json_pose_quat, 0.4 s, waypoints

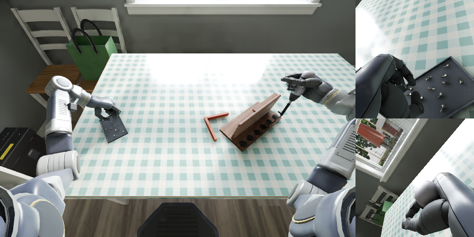R 553 -393 259, 37 93 -1, 91 -36 -19, 1, tips 15 21 127, 20 32 115, 6 43 77, -10 38 75, -22 36 73. L 530 317 27, -18 -9 -98, -45 89 0, 3, tips 17 -34 106, 18 -60 108, 7 -44 74, -10 -40 66, -21 -39 60. Base. Head 0 53. Camera 108 0 597, 60 0 -80, 0 -100 0
{"right": {"position": [0.553, -0.393, 0.259], "rotation": [0.449, -0.622, -0.343, -0.542], "gripper": 0.001, "thumb": [0.015, 0.021, 0.127], "index": [0.020, 0.032, 0.115], "middle": [0.006, 0.043, 0.077], "ring": [-0.010, 0.038, 0.075], "little": [-0.022, 0.036, 0.073]}, "left": {"position": [0.530, 0.317, 0.027], "rotation": [0.099, 0.233, -0.967, 0.022], "gripper": 0.003, "thumb": [0.017, -0.034, 0.106], "index": [0.018, -0.060, 0.108], "middle": [0.007, -0.044, 0.074], "ring": [-0.010, -0.040, 0.066], "little": [-0.021, -0.039, 0.060]}, "base": [0.000, 0.000, 0.000], "head": [0.000, 0.925]}

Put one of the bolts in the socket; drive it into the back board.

{"right": {"position": [0.571, -0.439, 0.235], "rotation": [0.449, -0.553, -0.434, -0.551], "gripper": 0.000, "thumb": [0.016, 0.029, 0.127], "index": [0.021, 0.030, 0.113], "middle": [0.006, 0.043, 0.074], "ring": [-0.010, 0.040, 0.066], "little": [-0.021, 0.039, 0.059]}, "left": {"position": [0.533, 0.326, 0.006], "rotation": [0.083, 0.208, -0.974, 0.027], "middle": [0.006, -0.044, 0.074], "little": [-0.021, -0.039, 0.059]}, "base": [0.000, 0.001, 0.000]}
